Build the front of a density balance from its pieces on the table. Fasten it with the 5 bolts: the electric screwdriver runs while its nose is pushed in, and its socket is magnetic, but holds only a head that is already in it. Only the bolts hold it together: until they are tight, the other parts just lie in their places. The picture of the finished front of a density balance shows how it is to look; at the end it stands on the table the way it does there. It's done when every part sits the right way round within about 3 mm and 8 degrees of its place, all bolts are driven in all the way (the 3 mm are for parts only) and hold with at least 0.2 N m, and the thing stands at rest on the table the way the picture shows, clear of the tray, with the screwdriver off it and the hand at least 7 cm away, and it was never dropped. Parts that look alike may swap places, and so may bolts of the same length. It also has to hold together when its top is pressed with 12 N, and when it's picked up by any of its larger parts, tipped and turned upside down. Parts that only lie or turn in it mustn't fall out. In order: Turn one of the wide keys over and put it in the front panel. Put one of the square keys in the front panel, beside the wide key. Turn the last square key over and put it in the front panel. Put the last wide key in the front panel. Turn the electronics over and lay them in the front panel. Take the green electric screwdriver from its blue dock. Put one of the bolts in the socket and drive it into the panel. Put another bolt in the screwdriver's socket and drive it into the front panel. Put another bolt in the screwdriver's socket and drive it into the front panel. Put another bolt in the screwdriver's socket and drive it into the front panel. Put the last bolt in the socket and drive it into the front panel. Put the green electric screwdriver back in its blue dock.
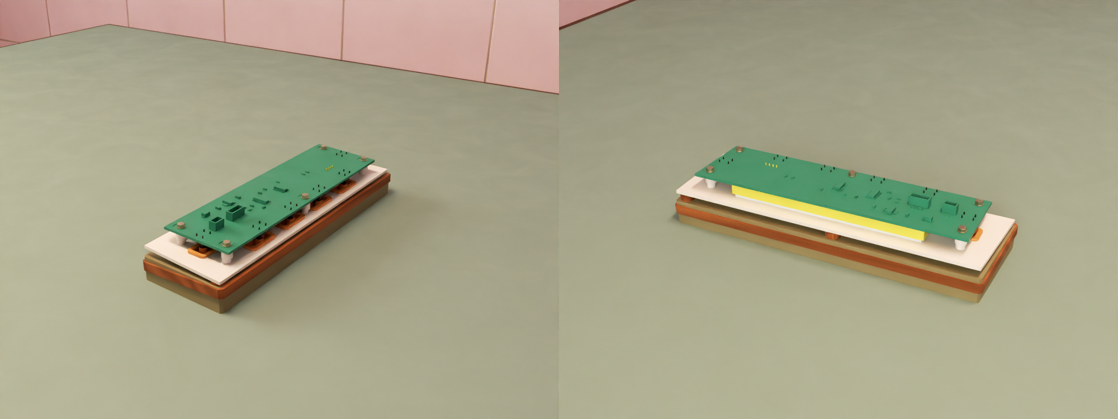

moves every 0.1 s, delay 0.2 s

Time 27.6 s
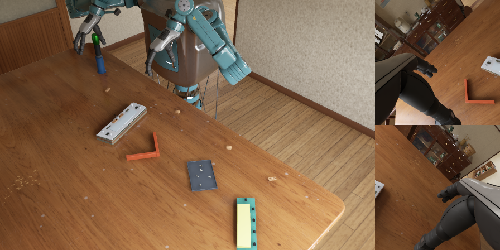C540 R399681600500600500427500431096t515488623i521606624m504606625e372664665 L477668540500600500573500569096t515512623i521394624m504394625e543669537

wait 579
Li498500500m500512501
Li496500500m500543488
Li495500500m501559464
Lm502545454
Li498500500m502521465
hold
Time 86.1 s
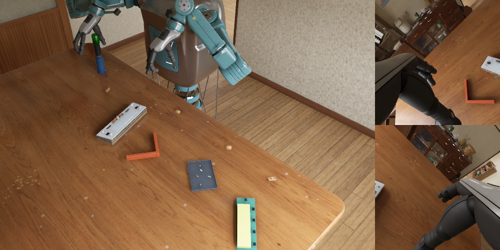C540 R399681600500600500427500431096t515488623i521606624m504606625e372664665 L477668540500600500573500569082t515512623i518394624m504436613e543669537

Lm500502493
Lm500500495
hold
hold
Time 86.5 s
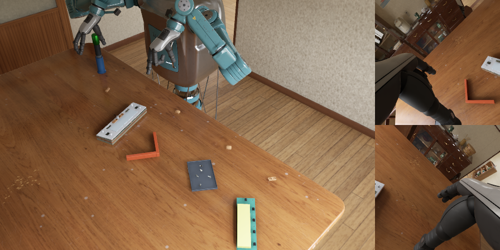C540 R399681600500600500427500431096t515488623i521606624m504606625e372664665 L477668540500600500573500569071t515512623i516395624m506457578e543669537

hold
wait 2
B497507493
B491519481
B485532467
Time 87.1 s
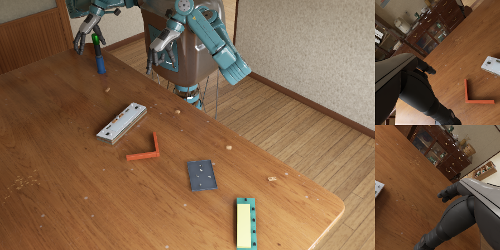C540 R399681601500600500427500431096t515488623i521606624m504606625e372664665 L477668540500600500573500569072t515512623i516395624m506456574e543669537

B480543457
B478550451
B478551449
B479547452
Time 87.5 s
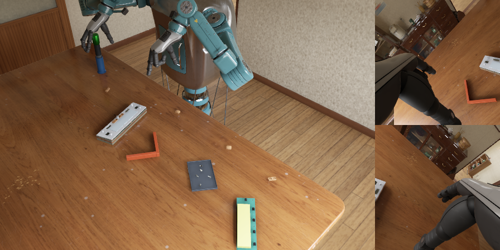C540 R408681605500600500420500440096t515488623i521606624m504606625e385664671 L479667536500600500580500560072t515512623i516395624m506456574e544669528

B482539460
B487528471
B494514485
hold
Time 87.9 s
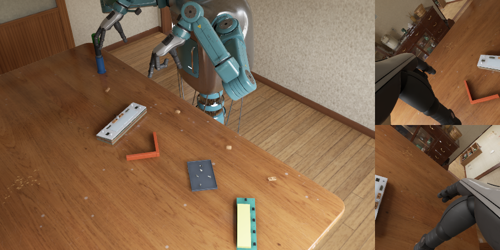C540 R421681609500600500413500451096t515488623i521606624m504606625e408664678 L481668531500600500587500549072t515512623i516395624m506456574e544669513

hold
hold
hold
hold
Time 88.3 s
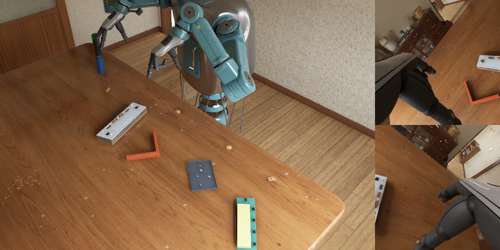C540 R421681609500600500412500452096t515488623i521606624m504606625e411664679 L480668531500600500588500548072t515512623i516395624m506456574e544670511

hold
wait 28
Ri499500500m500492500
Ri497500500m500470494
Ri495500500m501447474
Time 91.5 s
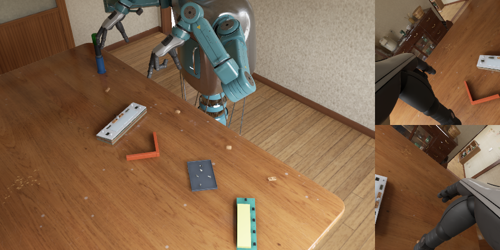C540 R421681609500600500412500452096t515488623i521606624m504606625e411664679 L480668530500600500588500548072t515512623i516395624m506456574e544669511

Ri495500500m502448453
Rm502469457
Rm501490474
hold
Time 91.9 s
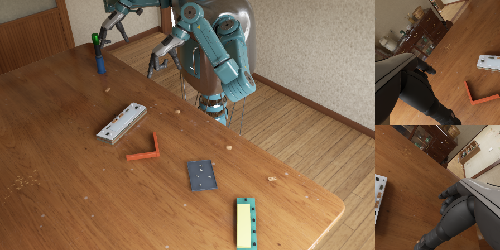C540 R421681609500600500412500452076t515488623i517605624m505554601e411664679 L480668530500600500588500548072t515512623i516395624m506456574e544669511

hold
Rm500500499
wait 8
R498506503500502500500e499499505 Lt500495501i499505501
R495517508500506500500e498496514 Lt500489501i499511501
